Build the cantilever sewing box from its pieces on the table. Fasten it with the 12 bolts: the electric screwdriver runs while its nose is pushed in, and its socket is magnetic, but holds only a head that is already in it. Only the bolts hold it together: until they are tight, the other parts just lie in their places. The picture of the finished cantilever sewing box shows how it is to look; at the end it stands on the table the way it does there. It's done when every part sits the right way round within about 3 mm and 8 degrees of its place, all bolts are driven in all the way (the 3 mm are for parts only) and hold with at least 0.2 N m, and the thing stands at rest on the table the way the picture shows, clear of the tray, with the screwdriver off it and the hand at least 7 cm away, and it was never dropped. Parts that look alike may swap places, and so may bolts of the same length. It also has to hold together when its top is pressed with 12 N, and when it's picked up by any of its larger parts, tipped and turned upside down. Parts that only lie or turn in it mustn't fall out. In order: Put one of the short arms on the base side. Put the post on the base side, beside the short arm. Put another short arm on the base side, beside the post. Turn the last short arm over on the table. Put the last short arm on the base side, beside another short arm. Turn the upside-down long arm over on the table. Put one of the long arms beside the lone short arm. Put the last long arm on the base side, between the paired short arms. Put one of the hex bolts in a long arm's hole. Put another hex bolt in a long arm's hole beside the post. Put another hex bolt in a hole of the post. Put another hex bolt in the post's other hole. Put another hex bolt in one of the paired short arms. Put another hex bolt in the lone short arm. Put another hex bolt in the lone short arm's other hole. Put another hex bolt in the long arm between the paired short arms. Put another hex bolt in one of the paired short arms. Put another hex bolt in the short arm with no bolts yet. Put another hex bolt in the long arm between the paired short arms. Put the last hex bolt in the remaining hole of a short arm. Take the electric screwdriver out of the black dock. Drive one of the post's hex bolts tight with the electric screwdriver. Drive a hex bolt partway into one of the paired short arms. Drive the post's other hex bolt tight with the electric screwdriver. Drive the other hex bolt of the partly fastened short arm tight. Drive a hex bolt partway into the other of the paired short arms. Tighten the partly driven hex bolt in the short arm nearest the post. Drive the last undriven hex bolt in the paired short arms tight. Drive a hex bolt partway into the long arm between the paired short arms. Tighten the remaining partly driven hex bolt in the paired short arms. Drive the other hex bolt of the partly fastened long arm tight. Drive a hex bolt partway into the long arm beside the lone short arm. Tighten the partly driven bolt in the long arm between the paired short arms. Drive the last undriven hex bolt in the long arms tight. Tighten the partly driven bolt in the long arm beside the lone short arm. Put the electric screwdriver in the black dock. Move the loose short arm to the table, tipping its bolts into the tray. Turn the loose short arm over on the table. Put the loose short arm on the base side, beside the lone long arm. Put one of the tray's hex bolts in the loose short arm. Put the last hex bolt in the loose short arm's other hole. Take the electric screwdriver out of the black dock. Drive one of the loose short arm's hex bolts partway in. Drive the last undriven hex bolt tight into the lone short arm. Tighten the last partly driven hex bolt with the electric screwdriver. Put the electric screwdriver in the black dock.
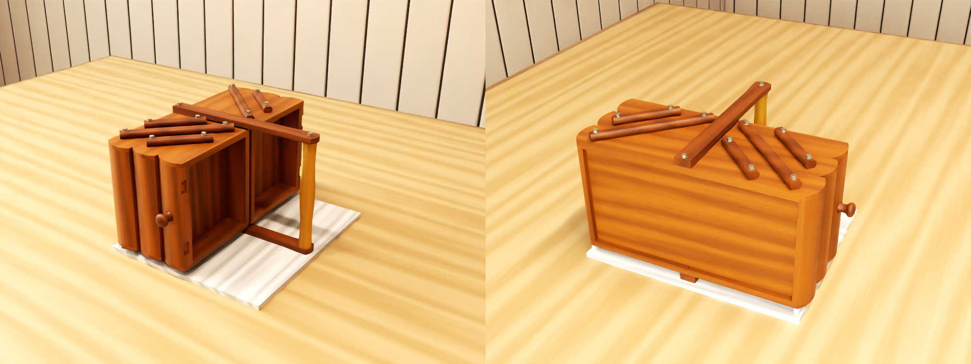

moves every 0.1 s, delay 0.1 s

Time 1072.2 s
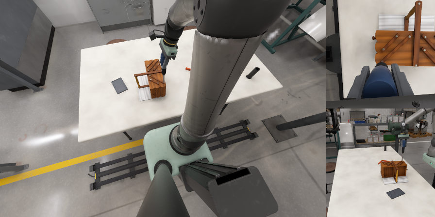C566 R499614370475596492468499595034e523515295

R503499505
R502499504499500499500
R500499501
R498499497
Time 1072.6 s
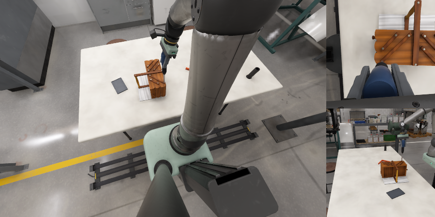C566 R500614371475596491468501595034e522516297

R497499496
R498499497
hold
R502499502
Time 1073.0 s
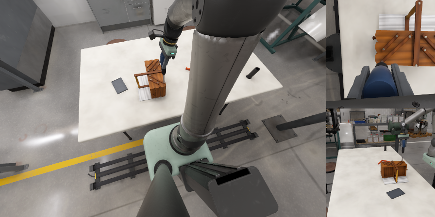C566 R499614370476597491468500595034e522515296

R503499504
R502499502
R501499499
hold
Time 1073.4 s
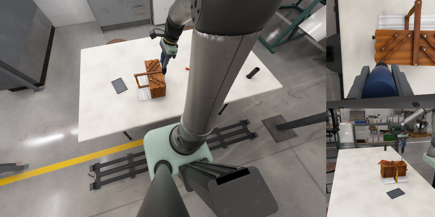C566 R500614371475596491468501595034e522516297

hold
hold
hold
hold
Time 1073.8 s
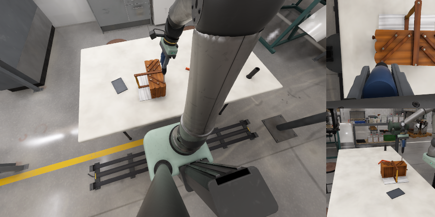C566 R499614371475596491468500595034e522516297

hold
hold
hold
hold
hold
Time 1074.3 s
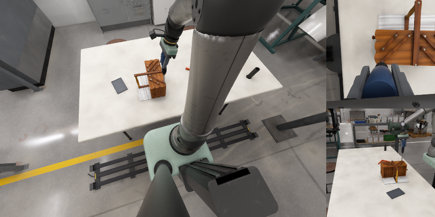C566 R499614371475596491468500595034e522516297

hold
hold
hold
hold
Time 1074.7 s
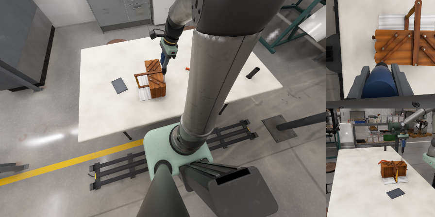C566 R499614371475596491468500595034e522516297

hold
hold
hold
hold
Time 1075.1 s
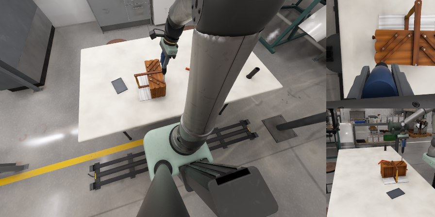C566 R499614371475596491468500595034e522516297

R500502500
R500504500
R500505499
hold
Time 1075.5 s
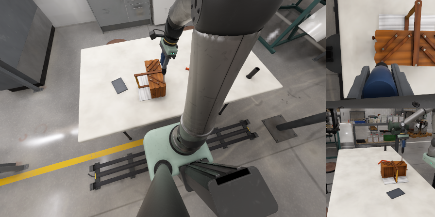C566 R499615371475596491468500595034e522516297

R501503500
R501504500
hold
hold
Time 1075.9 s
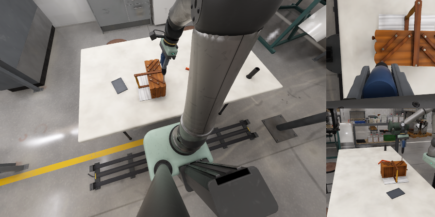C566 R499615371475596491468500595034e522516297

hold
hold
hold
R501504500
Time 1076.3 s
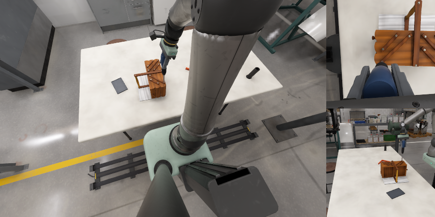C566 R499615371475596491468500595034e522516297

hold
hold
hold
R501504500
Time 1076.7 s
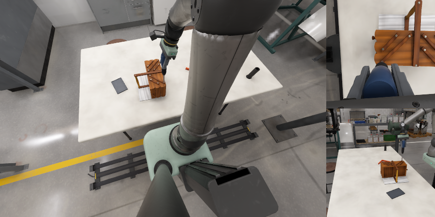C566 R499616371475596491468500595034e522516297

hold
R500504500
hold
R501504500
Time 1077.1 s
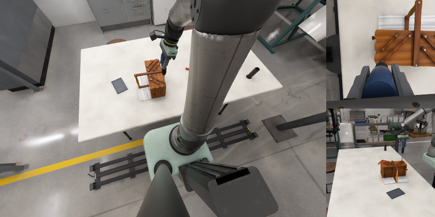C566 R499616371475596491468500595034e522516298

R501504500
hold
hold
hold
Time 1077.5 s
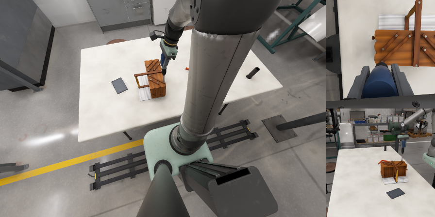C566 R499616371475596491468500595034e522516298

hold
hold
hold
hold
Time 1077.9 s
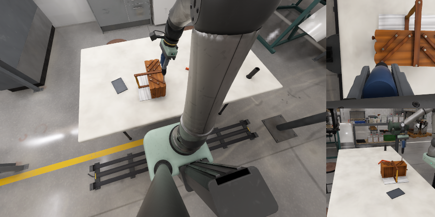C566 R499616371475596491468500595034e522516298

hold
hold
hold
hold
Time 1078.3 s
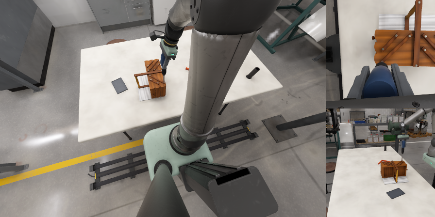C566 R499616371475596491468500595034e522516298

hold
hold
hold
hold
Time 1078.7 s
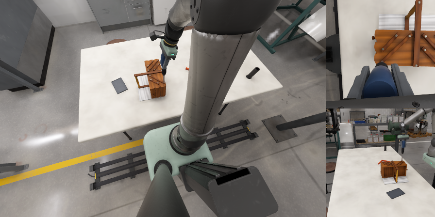C566 R499616371475596491468500595034e522516298

hold
hold
hold
hold
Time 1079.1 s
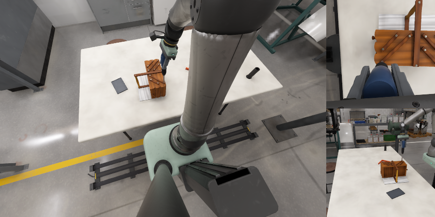C566 R499616371475596491468500595034e522516298

R501504499
hold
hold
hold
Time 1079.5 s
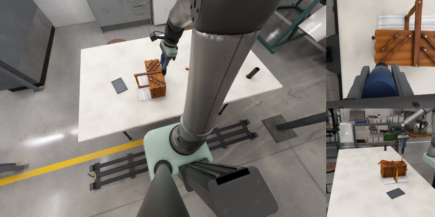C566 R499616371475596491468500595034e522516298

R500504500
hold
hold
R501504500
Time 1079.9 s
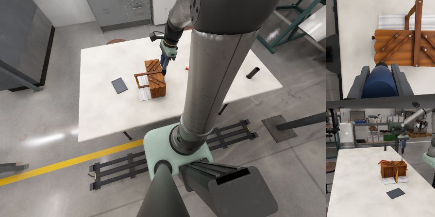C566 R499617371475596491468500595034e522516298

hold
hold
hold
hold
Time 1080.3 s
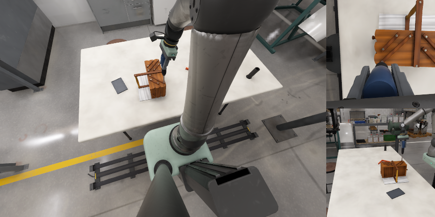C566 R499617371475596491467500594034e522516298

R501504500
hold
hold
hold
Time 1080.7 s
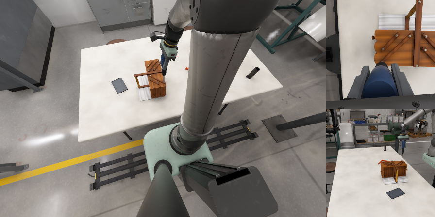C566 R499617371475596491468500595034e522516298

hold
R500504499
hold
hold
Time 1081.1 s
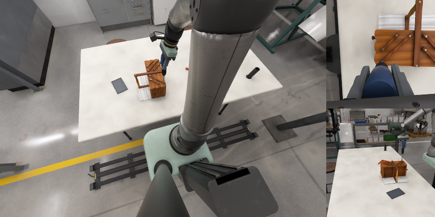C566 R499617371475596491468500595034e522516298

R501504500
hold
hold
hold
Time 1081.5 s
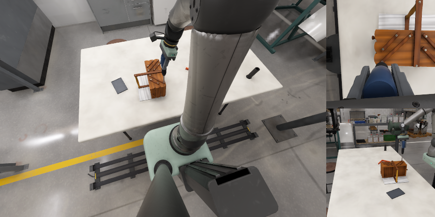C566 R499617371475596491468500595034e522516298

hold
hold
R501505500
hold
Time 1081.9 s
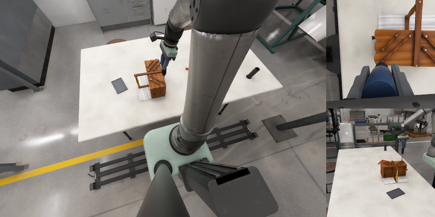C566 R499617371475596491468500595034e522516298

hold
hold
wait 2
Re504501502
hold
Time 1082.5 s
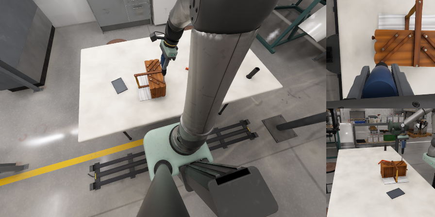C566 R499617371475596491468500595034e523516298

hold
hold
hold
hold
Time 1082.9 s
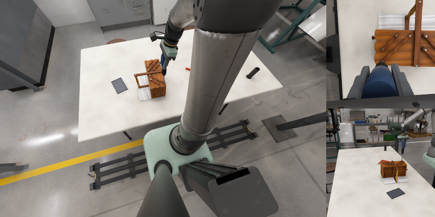C566 R499617371475596491468500595034e523516298

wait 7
R500504499
R500503499500498498500
R501501499500496499500
R501500500499494499500
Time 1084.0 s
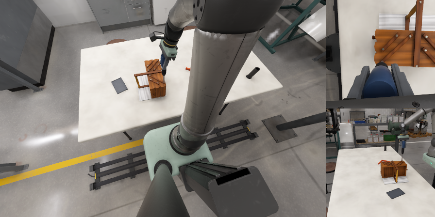C566 R499616371475596491465500594034e523516298

R501499500499492499500
R500499499500493499500
R501499499500496499500
R501498499
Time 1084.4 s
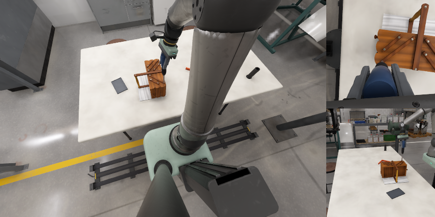C566 R499616371476596488457500590034e523516299

R501496500
R501495499
R501495500
hold
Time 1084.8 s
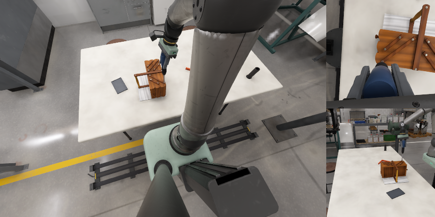C566 R500615371477597488457501590034e523516298

hold
hold
hold
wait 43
R500495499
